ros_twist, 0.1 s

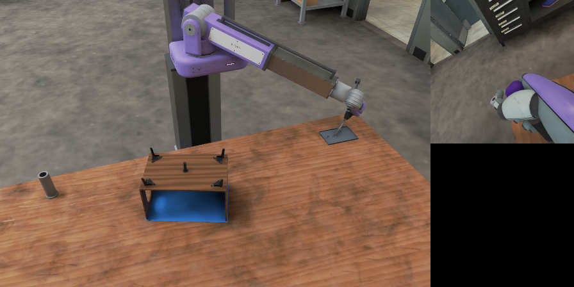R 369 634 69, -88 -1 -48, 25 85 -46, 0, tips 36 65 102, 19 32 74, 6 29 74, -8 26 69, -20 27 68. Base. Camera 1567 -364 1031, -74 20 -64, 29 96 -3

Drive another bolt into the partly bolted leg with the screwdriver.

twist: {linear: {x: 0.023, y: -0.004, z: 0.000}, angular: {x: 0.06, y: -0.05, z: -0.10}}
gripper: {position: 0.000}
thumb: {thumb_x: 0.000, thumb_y: 0.000, thumb_z: 0.000}
index: {index_x: 0.000, index_y: 0.000, index_z: 0.000}
middle: {middle_x: 0.000, middle_y: 0.000, middle_z: 0.000}
ring: {ring_x: 0.000, ring_y: 0.000, ring_z: 0.000}
little: {little_x: 0.000, little_y: 0.000, little_z: 0.000}
cmd_vel: {linear: {x: 0.000, y: 0.000}, angular: {z: 0.00}}
